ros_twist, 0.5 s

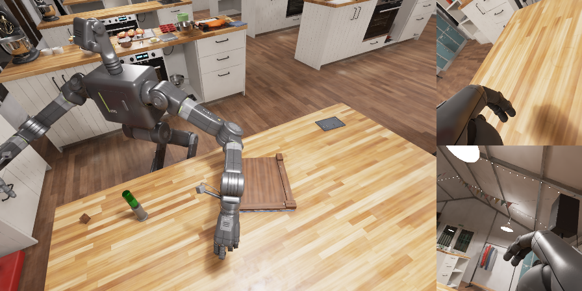R 561 -126 294, 12 91 -40, 33 35 88, 48, tips 15 15 124, 24 78 125, 6 79 125, -10 40 65, -22 39 59. L 439 604 123, 1 0 -100, -100 -8 -1, 43, tips 15 -18 125, 24 -76 126, 7 -76 125, -10 -40 66, -21 -39 60. Base. Camera 696 727 850, -67 -28 -69, -32 94 -7

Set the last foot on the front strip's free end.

right_twist: {linear: {x: -0.005, y: 0.004, z: 0.003}, angular: {x: 0.00, y: 0.00, z: 0.00}}
right_gripper: {position: 0.049}
right_thumb: {thumb_x: 0.000, thumb_y: 0.000, thumb_z: 0.000}
right_index: {index_x: 0.000, index_y: 0.000, index_z: 0.000}
right_middle: {middle_x: 0.000, middle_y: 0.000, middle_z: 0.000}
right_ring: {ring_x: 0.000, ring_y: 0.000, ring_z: 0.000}
right_little: {little_x: 0.000, little_y: 0.000, little_z: 0.000}
left_twist: {linear: {x: -0.004, y: 0.004, z: 0.000}, angular: {x: 0.00, y: 0.00, z: 0.00}}
left_gripper: {position: 0.044}
left_thumb: {thumb_x: 0.000, thumb_y: 0.000, thumb_z: 0.000}
left_index: {index_x: 0.000, index_y: 0.000, index_z: 0.000}
left_middle: {middle_x: 0.000, middle_y: 0.000, middle_z: 0.000}
left_ring: {ring_x: 0.000, ring_y: 0.000, ring_z: 0.000}
left_little: {little_x: 0.000, little_y: 0.000, little_z: 0.000}
cmd_vel: {linear: {x: 0.031, y: -0.041}, angular: {z: -0.070}}
